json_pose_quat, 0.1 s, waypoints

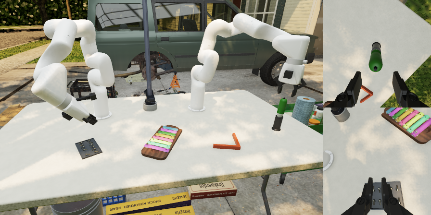R 421 -330 922, -36 54 -76, 92 35 -19, 17. L 425 694 999, 0 0 -100, 87 50 0, 60. Camera 1308 -144 1360, -90 16 -41, 17 99 0
{"right": {"position": [0.421, -0.330, 0.922], "rotation": [0.325, -0.560, -0.754, -0.114], "gripper": 0.017}, "left": {"position": [0.425, 0.694, 0.999], "rotation": [0.001, -0.502, -0.865, -0.001], "gripper": 0.060}}

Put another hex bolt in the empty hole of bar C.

{"right": {"position": [0.438, -0.365, 0.882], "rotation": [0.386, -0.501, -0.754, -0.178]}, "left": {"position": [0.425, 0.695, 1.000]}}
